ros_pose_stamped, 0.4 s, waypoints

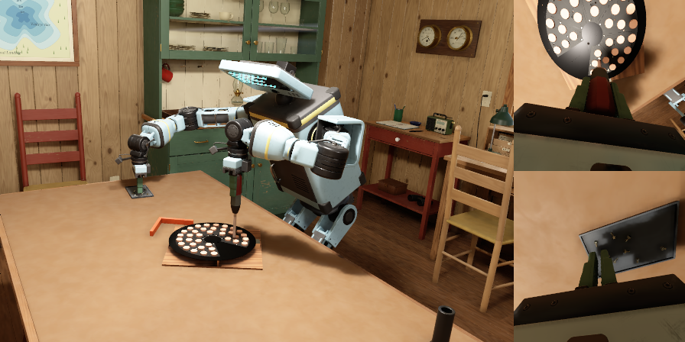R 576 -388 30, 0 0 -100, -21 -98 0, 7. L 462 224 207, 0 0 -100, -86 -50 0, 32. Base. Camera 1226 1461 719, -54 -79 -29, -84 55 6
right_pose: {position: {x: 0.5759, y: -0.3879, z: 0.0304}, orientation: {x: 0.994, y: -0.108, z: -0.002, w: 0.002}}
right_gripper: {position: 0.0071}
left_pose: {position: {x: 0.4624, y: 0.2238, z: 0.2073}, orientation: {x: 0.867, y: -0.498, z: -0.001, w: 0.002}}
left_gripper: {position: 0.0320}
base: {forward: 0.0000, left: 0.0000, turn_left: 0.000}

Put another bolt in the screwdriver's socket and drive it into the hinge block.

right_pose: {position: {x: 0.5759, y: -0.3883, z: 0.0300}, orientation: {x: 0.994, y: -0.108, z: -0.002, w: 0.002}}
right_gripper: {position: 0.0086}
left_pose: {position: {x: 0.4640, y: 0.2227, z: 0.2073}, orientation: {x: 0.867, y: -0.499, z: 0.003, w: 0.002}}
left_gripper: {position: 0.0000}
base: {forward: 0.0000, left: 0.0004, turn_left: 0.000}
